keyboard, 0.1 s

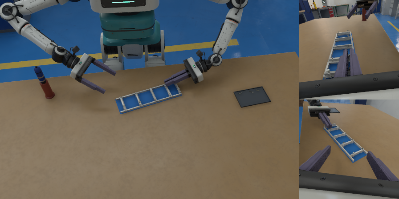R -250 1066 958, 85 42 -32, -35 0 -94, 109. L 32 1122 989, -92 25 -31, -33 -3 94, 6. Base. Camera 1920, -4 78 62, 100 5 0

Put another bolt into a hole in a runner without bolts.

L> z15
